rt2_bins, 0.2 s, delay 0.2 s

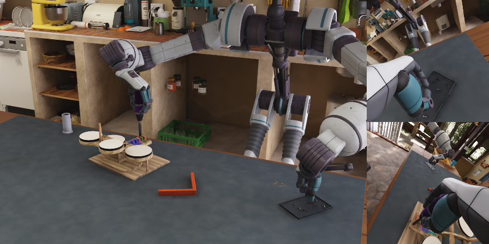R 616 -409 957, 1 3 -100, 24 97 4, 24, tips 22 36 153, 34 79 154, 9 81 154. L 731 305 789, -4 2 -100, 91 41 -3, 0, tips 24 -45 133, 27 -72 136, 9 -54 93. Base. Camera 2017 472 1547, -84 -41 -37, -44 90 0

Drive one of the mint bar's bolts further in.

0 128 129 133 128 128 114 236 128 128 128 128 128 128 128 128 128 128 128 128 128 128 128 255 128 128 128 128 128 128 128 128 128 128 128 128
